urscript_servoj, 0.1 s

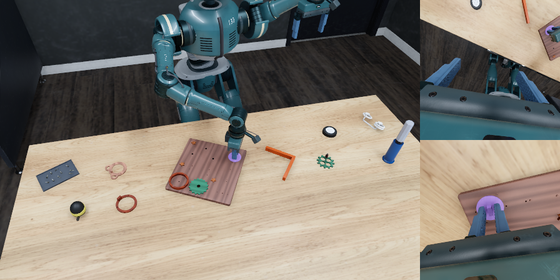R joints 85 20 -103 70 -90 75 1, 545 -109 30, 0 -1 -100, 77 -64 1, 18. L joints 136 44 -99 86 123 -115 47, 413 246 447, 0 0 -100, 0 -100 0, 110. Torso joints 335. Base. Camera 1339 -556 1044, -64 27 -72, 39 92 -1
servoj([1.4778, 0.3538, -1.7947, 1.2264, -1.5728, 1.3043, 0.0090]) # right
rq_move(214) # right
servoj([2.3799, 0.7630, -1.7356, 1.4970, 2.1449, -2.0016, 0.8143]) # left
rq_move(0) # left
set_torso([0.335])
set_base([0.000, 0.000, 0.0000])

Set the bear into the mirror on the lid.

servoj([1.4838, 0.3563, -1.7925, 1.2318, -1.5703, 1.3097, 0.0108]) # right
